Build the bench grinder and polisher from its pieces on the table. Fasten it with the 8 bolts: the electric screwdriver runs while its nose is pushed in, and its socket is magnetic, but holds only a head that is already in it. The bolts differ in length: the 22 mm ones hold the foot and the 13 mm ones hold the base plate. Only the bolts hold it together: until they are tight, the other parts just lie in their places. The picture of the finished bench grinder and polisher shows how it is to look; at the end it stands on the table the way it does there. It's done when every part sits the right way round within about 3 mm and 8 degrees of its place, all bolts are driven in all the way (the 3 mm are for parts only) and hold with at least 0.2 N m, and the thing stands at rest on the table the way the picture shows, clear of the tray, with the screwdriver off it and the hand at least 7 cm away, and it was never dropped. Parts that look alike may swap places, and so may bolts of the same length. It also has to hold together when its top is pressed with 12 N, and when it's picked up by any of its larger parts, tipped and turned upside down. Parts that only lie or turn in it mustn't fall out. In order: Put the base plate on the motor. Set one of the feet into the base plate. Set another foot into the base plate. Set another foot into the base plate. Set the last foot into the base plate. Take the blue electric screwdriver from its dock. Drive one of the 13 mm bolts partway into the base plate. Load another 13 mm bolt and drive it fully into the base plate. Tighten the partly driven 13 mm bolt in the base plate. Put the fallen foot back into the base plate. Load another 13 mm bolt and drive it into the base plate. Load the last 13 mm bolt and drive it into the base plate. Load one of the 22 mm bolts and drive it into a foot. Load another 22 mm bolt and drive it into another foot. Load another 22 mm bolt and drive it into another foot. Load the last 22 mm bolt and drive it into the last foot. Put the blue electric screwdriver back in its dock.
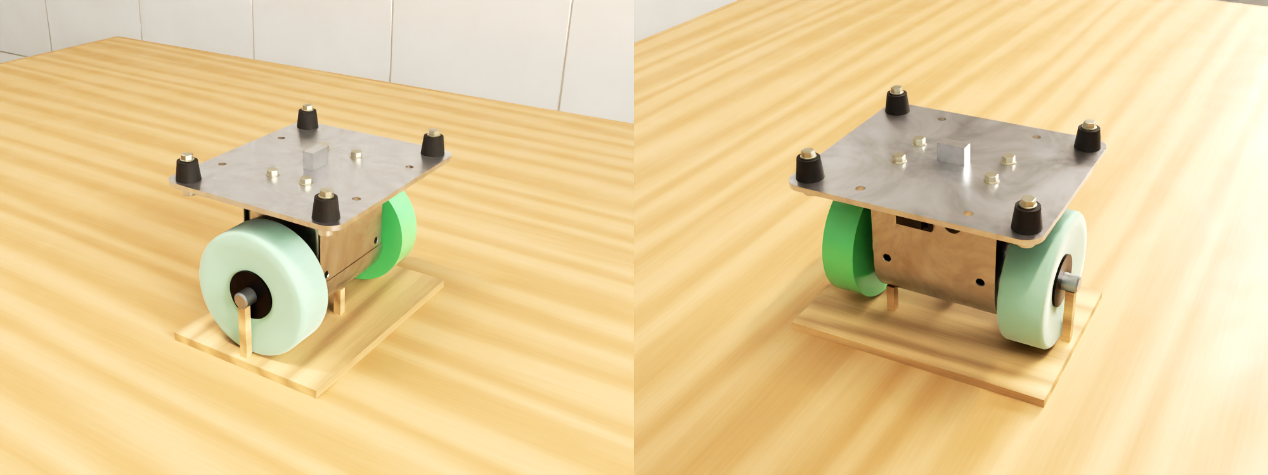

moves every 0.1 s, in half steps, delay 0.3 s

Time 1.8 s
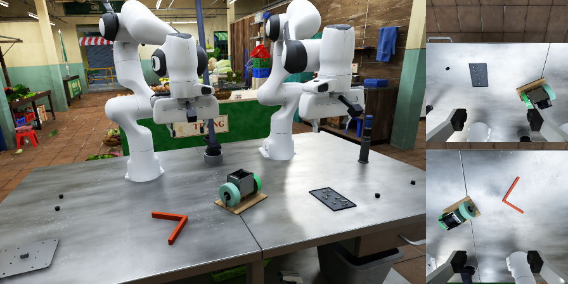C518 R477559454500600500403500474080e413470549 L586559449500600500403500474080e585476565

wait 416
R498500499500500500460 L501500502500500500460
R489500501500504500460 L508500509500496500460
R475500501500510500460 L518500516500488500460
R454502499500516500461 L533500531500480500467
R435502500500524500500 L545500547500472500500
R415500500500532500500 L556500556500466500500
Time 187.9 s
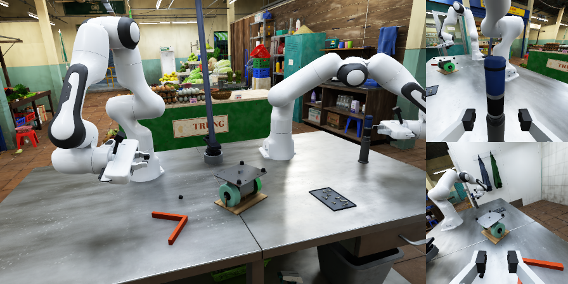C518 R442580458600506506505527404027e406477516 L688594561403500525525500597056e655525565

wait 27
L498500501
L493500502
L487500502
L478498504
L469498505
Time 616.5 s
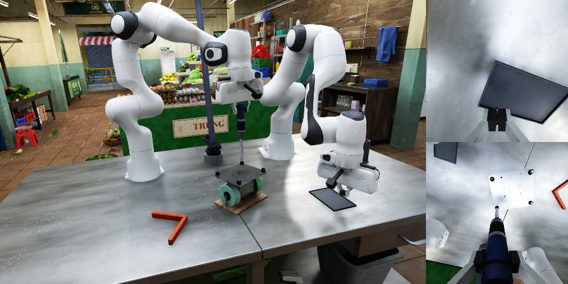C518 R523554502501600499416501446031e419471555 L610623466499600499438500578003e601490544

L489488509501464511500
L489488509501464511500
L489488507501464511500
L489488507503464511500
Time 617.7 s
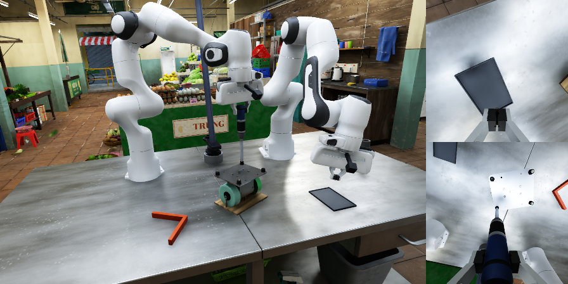C518 R523554502501600499416500446031e419471555 L603611471477597494403477508003e598481555

L489488507509466513500
L489488507509466513500
L489488509511466514500
L489488507511466514500
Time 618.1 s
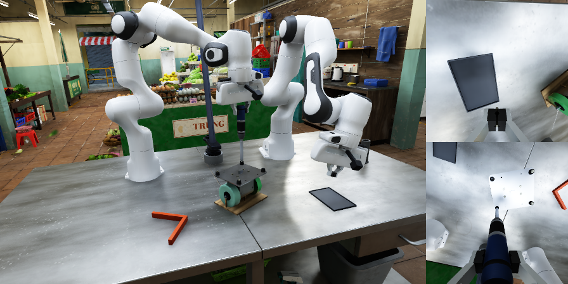C518 R523555502501600499416500446031e419471555 L601609473470595492407469482003e597480558

L489488507511468514500
L489490509511468514500
L489488507513468514500
R500514500 L489488507514468515500
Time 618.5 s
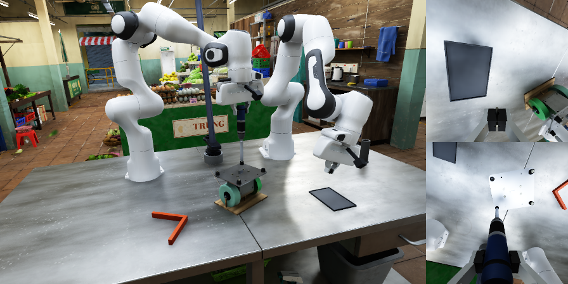C518 R523555502501600499416500446031e419471555 L598606475463592490418462456003e596478561

L489488509514468515500
L489488509513468514500
R499514502 L489488509514468515500
L489488507516470515500
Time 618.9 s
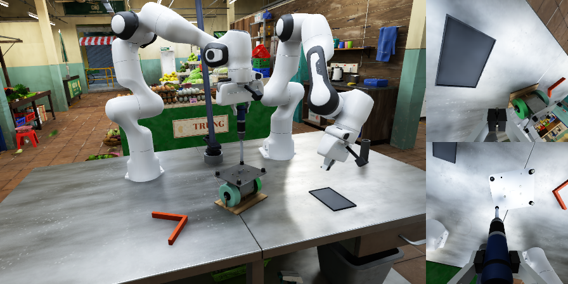C518 R523555502501600499416500446031e419471554 L596604477456589488436460434003e595477563

L489488507516470515500
R500514500 L487488509514470515500
L487488509516470515500
L489490509518470516500
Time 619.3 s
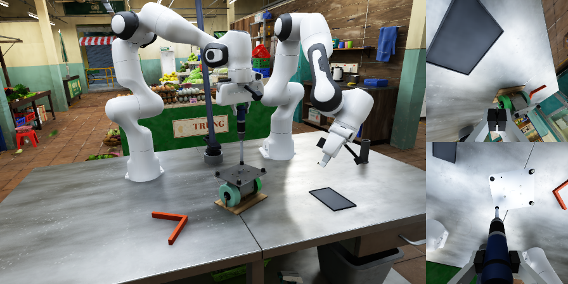C518 R523555502501600499416500446031e419471554 L594601479450585487459463417003e594476565

R498514501 L489490509518472516500
L489488509518472516500
R500514500 L489486507518472516500
R500514500 L491488508518472516500
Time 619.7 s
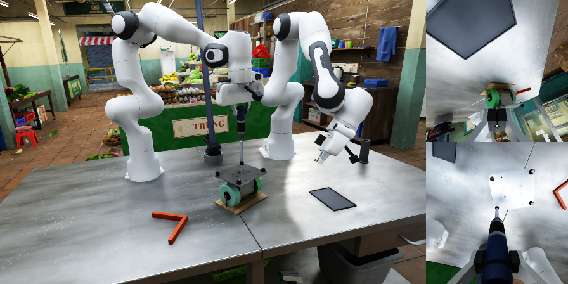C518 R523555502501600499416500446031e419471554 L591599481444581485484471406003e593475568

L489488509520472516500
L487486509521474514500
L484480506519476514500
L480478503517480513500
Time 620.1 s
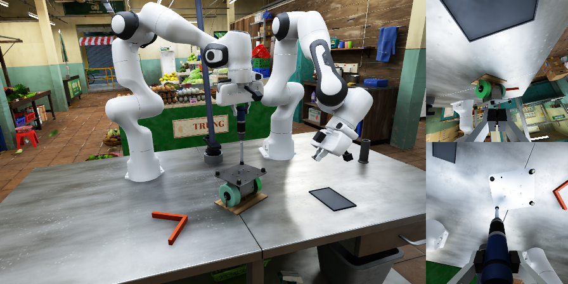C518 R523555502501600499416501445031e419471554 L589596482438577483508484402003e592474570

L481478501510488509500
L484482497
L490490497
hold
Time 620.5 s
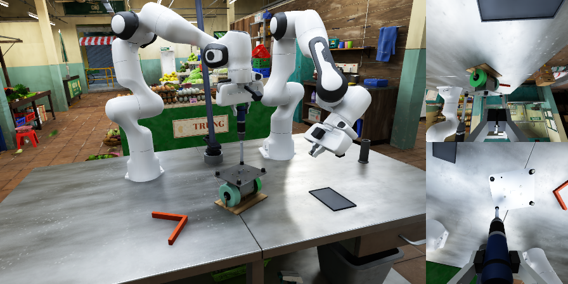C518 R523555502501600499416501445031e419471554 L585592483434573482526499403003e590473573

L500500500
hold
hold
hold
hold
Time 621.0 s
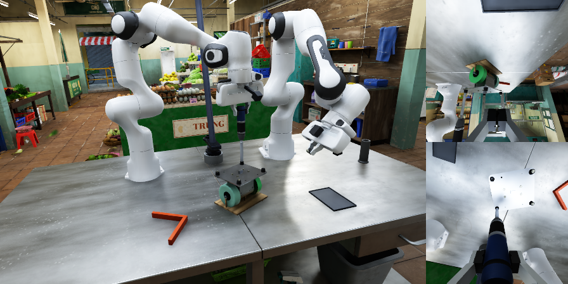C518 R523555502501600499416501446031e419471554 L584590483433572482526499403003e589473575

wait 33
R499506502
R499496502
R499480502
R501468498
R509450490502500492500
R518444476505500485500
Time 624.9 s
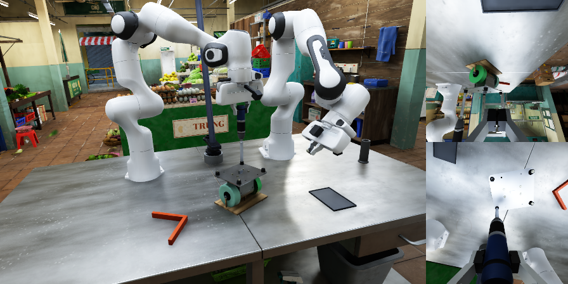C518 R523554502501600499416501446031e419471555 L584590483433572482526499403003e589473575

R530458461507500475500
R538480451509500469500
R541494445508502465500
R543496446509502463500
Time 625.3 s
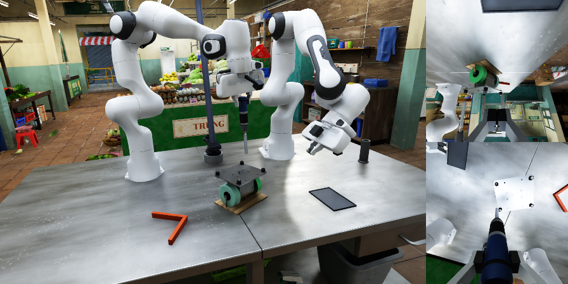C518 R526545499509600501417508445031e417471556 L584590483433572482526499403003e589473575

R543498446508500465500
R544498444508500465500
R543498446509502463500
R541500447508502465500
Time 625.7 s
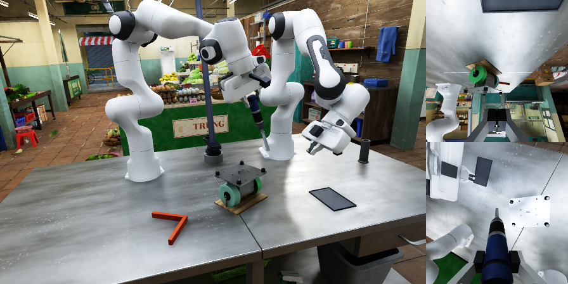C518 R535544488534594508422533447031e420471550 L584590483433572482526499403003e589473575

R542508456507502469500
R543516469505500476500
R532518484504500487500
R518516495
